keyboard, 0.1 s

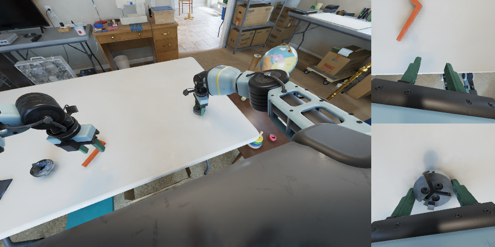R 84 561 535, 0 100 0, -29 0 96, 76. L -344 428 201, 0 100 -1, 99 0 11, 50. Base. Head -20 53. Camera 578, 0 80 60, 100 0 0

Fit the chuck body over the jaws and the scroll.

R> x10
